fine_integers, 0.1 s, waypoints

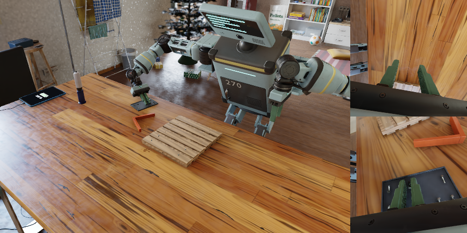R 332 -510 18, 23 79 -57, 96 -28 0, 11. L 432 280 267, -1 -1 -100, 100 -4 -1, 41. Base. Camera 1392 498 818, -68 -51 -53, -60 80 1
33247,-50967,1806,-19017,-14270,-9976,1118,43174,27952,26679,-22636,-21777,121,4150,0,0,0

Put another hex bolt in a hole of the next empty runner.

33225,-51005,1701,-19040,-14281,-9962,202,43141,27893,26648,-22702,-21826,257,4150,57,-39,1
